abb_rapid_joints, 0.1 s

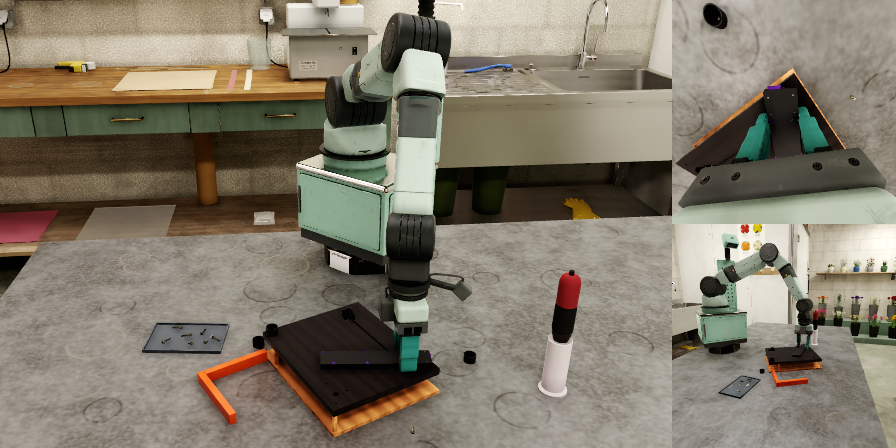R joints -56 58 -13 93 22 32 76, 355 354 65, -1 0 -100, 72 70 0, 41. Camera 1141 840 712, -71 -58 -40, -63 78 0
MoveAbsJ [-56.4,57.8,-13.4,92.7,22.1,31.9,75.8], vmax, fine, tool0;
g_MoveTo 40.7;

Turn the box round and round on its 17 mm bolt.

MoveAbsJ [-54.9,57.8,-11.4,92.2,17.8,31.9,67.7], vmax, fine, tool0;
g_MoveTo 30.4;
